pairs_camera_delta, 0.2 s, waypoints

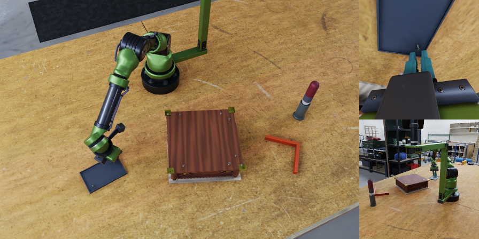R -249 136 1208, 4 32 95, -89 -42 18, 12. Camera 1097, 1 -58 -81

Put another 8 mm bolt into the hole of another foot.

position x=+0 y=+2 z=+6 rotation rx=+0.2 ry=+0.1 rz=+0.3
